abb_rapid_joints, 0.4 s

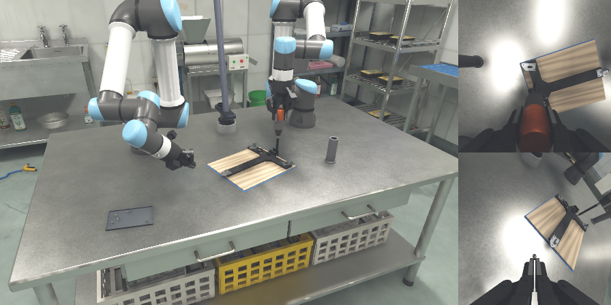R joints -22 8 124 95 60 -11, 437 -301 96, -29 66 -69, 46 73 51, 2. L joints 29 -4 114 111 90 29, 385 91 216, 1 0 -100, 0 -100 0, 35. Camera 1451 -522 700, -82 31 -48, 35 94 0
T_ROB_R: MoveAbsJ [-22.5,7.8,124.3,95.1,59.9,-10.9], vmax, fine, tool0;
T_ROB_R: g_MoveTo 1.7;
T_ROB_L: MoveAbsJ [28.6,-3.9,113.7,110.5,90.1,28.6], vmax, fine, tool0;
T_ROB_L: g_MoveTo 35.1;

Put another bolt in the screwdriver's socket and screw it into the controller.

T_ROB_R: MoveAbsJ [-18.6,8.1,125.1,93.9,57.3,6.7], vmax, fine, tool0;
T_ROB_R: g_MoveTo 0.0;
T_ROB_L: MoveAbsJ [28.6,-3.9,113.9,110.8,90.1,28.7], vmax, fine, tool0;
T_ROB_L: g_MoveTo 0.3;
